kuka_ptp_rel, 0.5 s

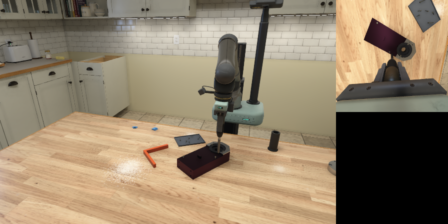R joints 5 40 11 68 -8 73 -84, 665 10 193, 0 -1 -100, -100 0 0, 30. Torso joints 430. Base. Camera 1518 95 608, -87 -32 -38, -34 94 -2

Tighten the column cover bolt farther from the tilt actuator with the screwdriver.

PTP_REL {A1 0.08, A2 2.30, A3 -0.05, A4 -3.03, A5 -0.07, A6 0.92, A7 -0.48}
GRIP(0.0)
